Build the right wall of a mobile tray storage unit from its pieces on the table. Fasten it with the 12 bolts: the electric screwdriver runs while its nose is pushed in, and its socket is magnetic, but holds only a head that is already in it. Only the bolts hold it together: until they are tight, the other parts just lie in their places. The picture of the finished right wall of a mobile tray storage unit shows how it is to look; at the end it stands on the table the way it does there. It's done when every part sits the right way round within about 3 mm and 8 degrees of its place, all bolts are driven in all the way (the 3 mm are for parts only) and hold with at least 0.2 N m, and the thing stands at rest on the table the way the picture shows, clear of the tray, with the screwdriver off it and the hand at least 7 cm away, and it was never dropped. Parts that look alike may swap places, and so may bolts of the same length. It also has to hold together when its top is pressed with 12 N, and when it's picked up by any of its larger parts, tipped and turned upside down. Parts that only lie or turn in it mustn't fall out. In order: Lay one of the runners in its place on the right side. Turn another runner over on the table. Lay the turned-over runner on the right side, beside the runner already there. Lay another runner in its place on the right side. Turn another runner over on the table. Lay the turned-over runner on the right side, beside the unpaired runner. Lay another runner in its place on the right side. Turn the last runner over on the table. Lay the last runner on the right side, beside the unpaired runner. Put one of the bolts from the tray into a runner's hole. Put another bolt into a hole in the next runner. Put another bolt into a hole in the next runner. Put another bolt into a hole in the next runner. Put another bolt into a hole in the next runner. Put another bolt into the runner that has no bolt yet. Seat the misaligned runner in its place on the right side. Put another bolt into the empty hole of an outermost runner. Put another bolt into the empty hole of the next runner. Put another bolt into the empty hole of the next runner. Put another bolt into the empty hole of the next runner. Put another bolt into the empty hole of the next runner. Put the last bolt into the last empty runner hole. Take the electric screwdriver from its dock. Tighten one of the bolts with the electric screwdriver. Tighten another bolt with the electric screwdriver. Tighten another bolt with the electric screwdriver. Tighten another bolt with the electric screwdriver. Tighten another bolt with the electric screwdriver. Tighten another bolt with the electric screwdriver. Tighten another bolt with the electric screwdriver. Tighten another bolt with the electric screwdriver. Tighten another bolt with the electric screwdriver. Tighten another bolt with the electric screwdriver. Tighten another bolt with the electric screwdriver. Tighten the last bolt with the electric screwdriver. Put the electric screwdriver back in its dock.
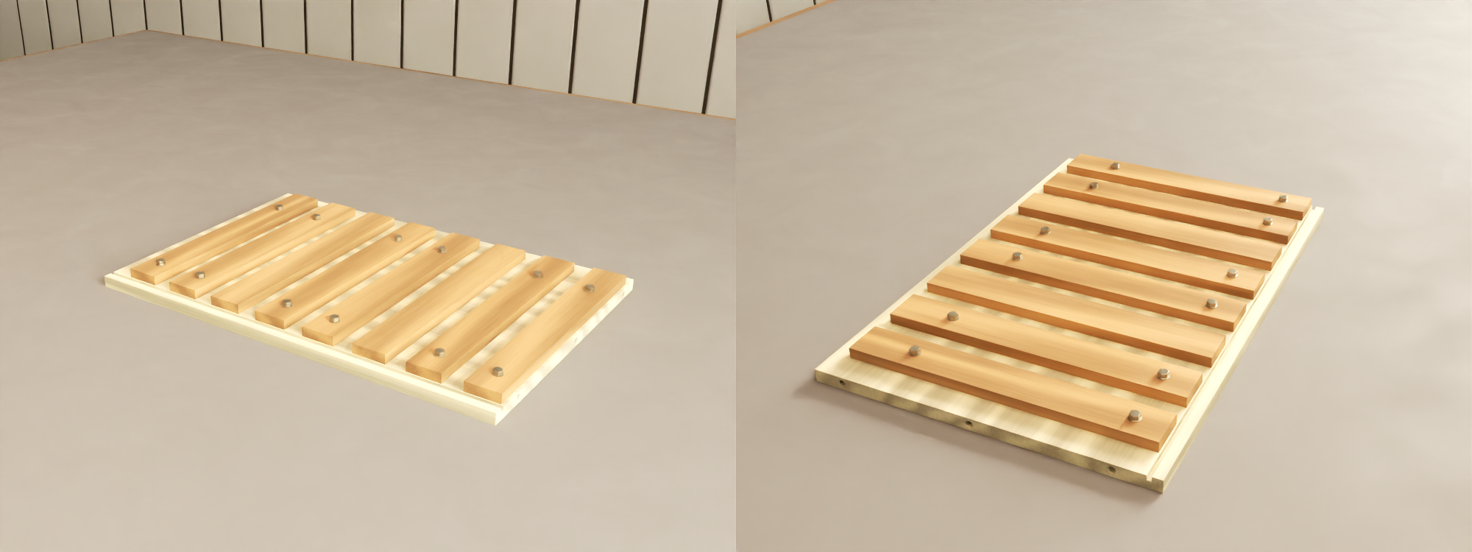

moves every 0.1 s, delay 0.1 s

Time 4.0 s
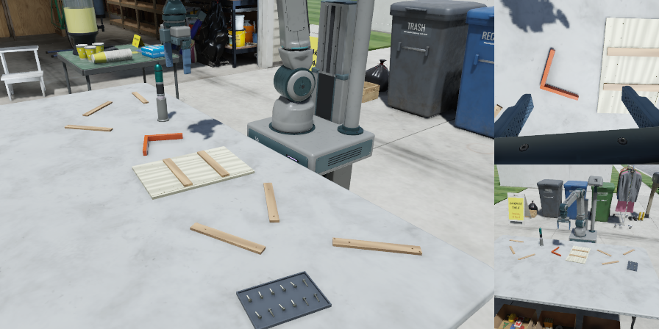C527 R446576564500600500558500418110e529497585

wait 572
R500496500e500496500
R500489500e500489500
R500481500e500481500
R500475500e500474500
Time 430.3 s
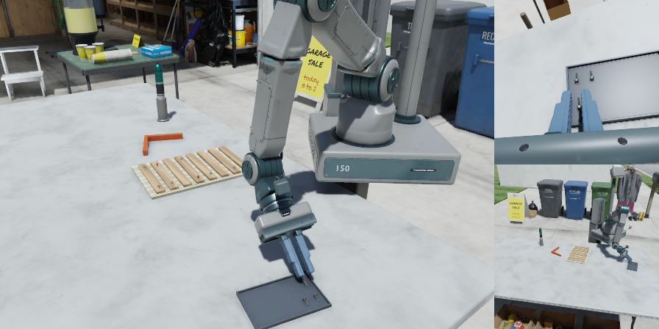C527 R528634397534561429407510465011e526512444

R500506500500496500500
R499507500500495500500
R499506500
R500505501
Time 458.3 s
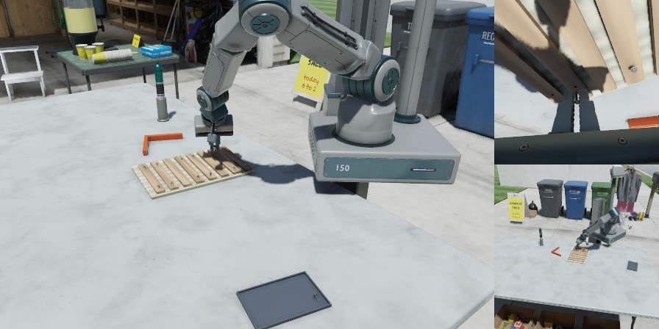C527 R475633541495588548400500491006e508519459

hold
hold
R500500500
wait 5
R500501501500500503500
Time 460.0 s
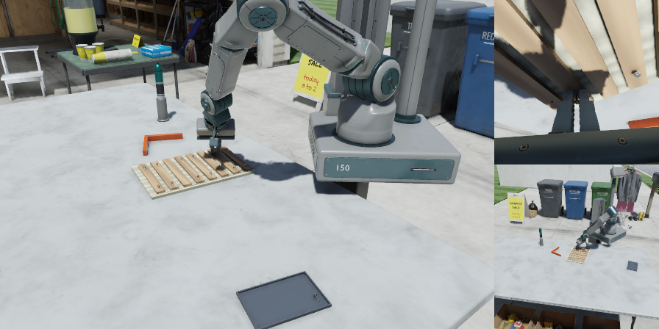C527 R475635542491587548401495491006e507518462

hold
hold
hold
hold
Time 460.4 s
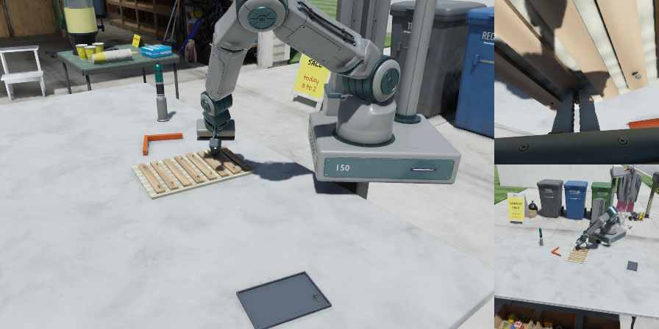C527 R475636542491587548401495491006e507518462

R500500500500500500514
R500500500500500500505
hold
hold
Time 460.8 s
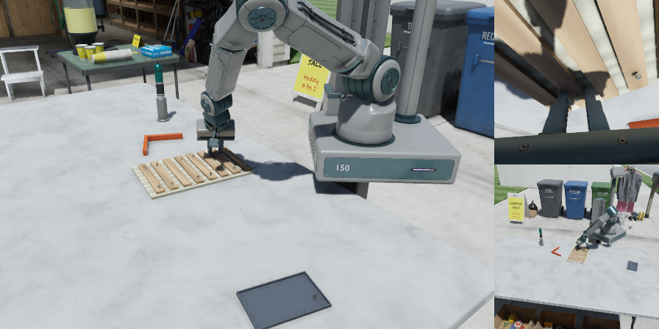C527 R475636542491587548401495491011e507518462

hold
hold
hold
hold
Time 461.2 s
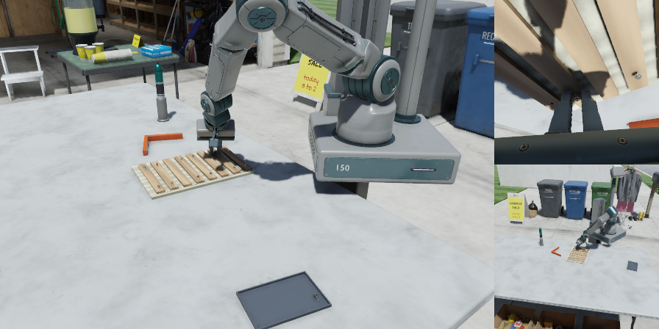C527 R475636542491587548401495491011e507518462

hold
hold
hold
hold
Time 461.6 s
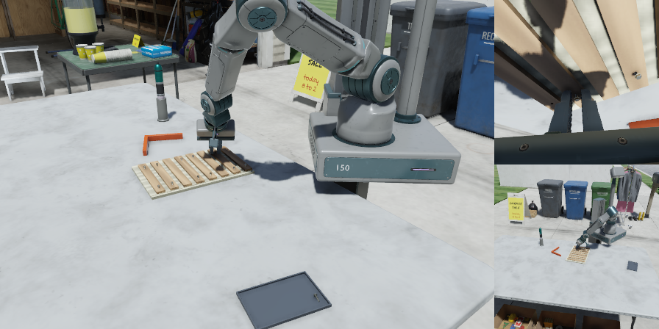C527 R475636542491587548401495491011e507518462

hold
R501499500
R502490497499500500500
R503481491497499499500
R504479477493498498500e521481490
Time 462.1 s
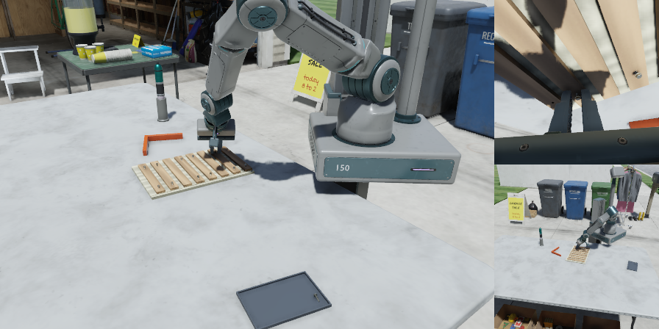C527 R475633541491588547401495490011e510515461

R505484461489498498500
R505491450487498497500
R504496446486498497500
R504500445486497496500
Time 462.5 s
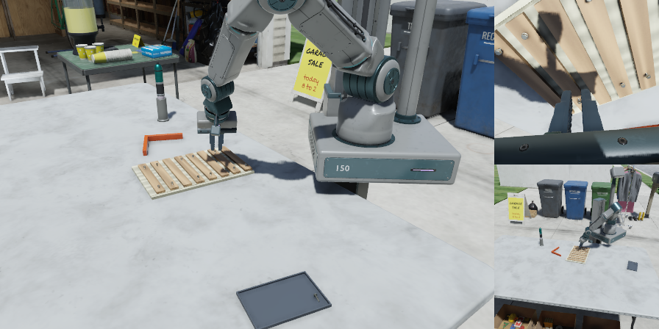C527 R477627524493594533401497488011e519506458

R504500445487497497500
R505500445487498497500
R506500445487498496500
R508500445486498496500
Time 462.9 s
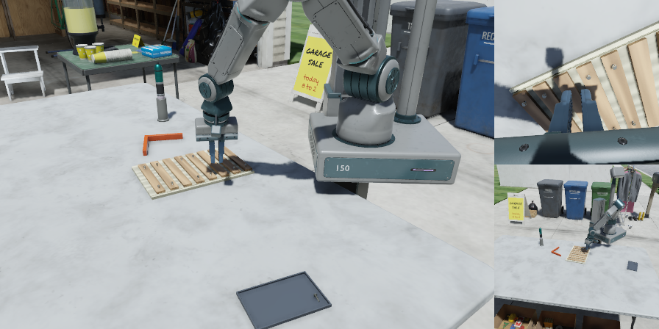C527 R479627501497599514401499485011e526501457

R510500446486498496500e510491500
R514500447486498496500
R517500447487498496500
R520499448487498496500
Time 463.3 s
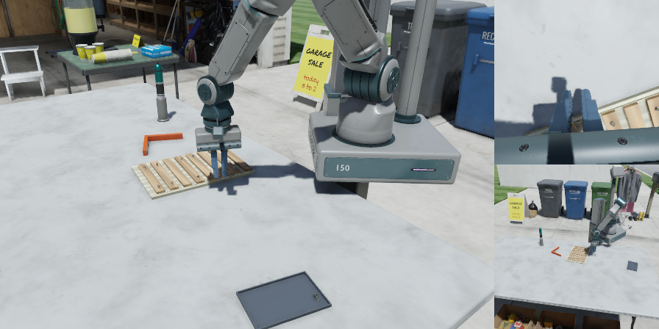C527 R484627478503600495402502482011e530498457

R521500450486498496500
R521500451486498496500
R521499452487499496500
R522499450487499496500
